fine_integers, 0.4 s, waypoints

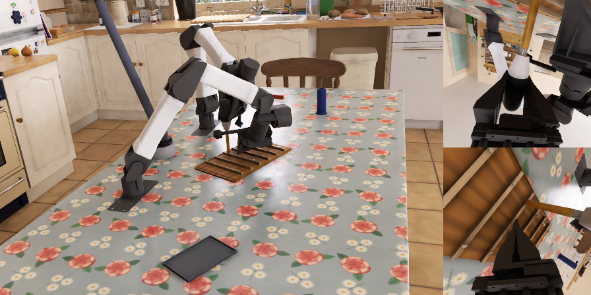R 299 0 792, -38 47 -79, -50 62 61, 0. L 253 12 908, -16 -97 -17, 99 -17 0, 36. Camera 767 -1321 1389, -34 86 -38, 94 34 -7
29913,11,79168,9331,-26316,-8929,0,25317,1186,90844,14713,12425,-12319,3617

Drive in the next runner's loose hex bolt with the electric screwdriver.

29913,4,79169,9334,-26317,-8929,0,25504,1172,91126,14580,12575,-12373,2617
